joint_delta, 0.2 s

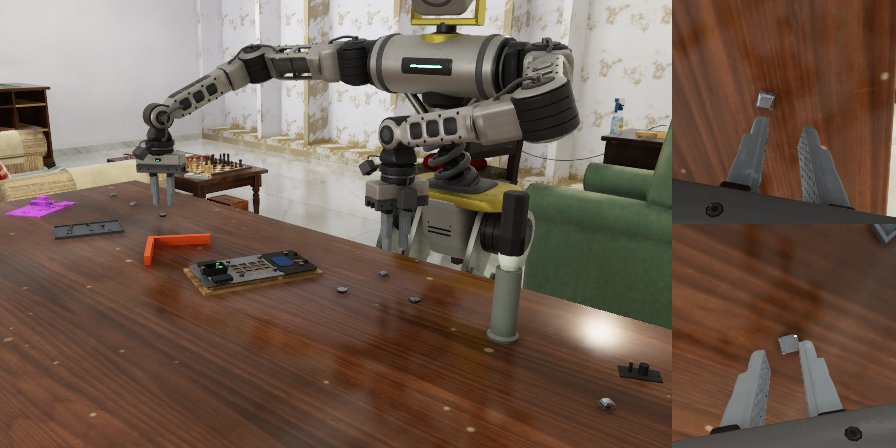R joints 77 86 -104 72 -82 64 -51, 332 -609 803, 0 0 -100, 57 -82 0, 25. L joints 82 27 -107 125 -108 78 -13, 285 60 826, 0 0 -100, -91 41 0, 25. Torso joints 394. Base. Camera 1239 701 1194, -74 -61 -28, -64 77 2

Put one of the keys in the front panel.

R478479491466522475474500
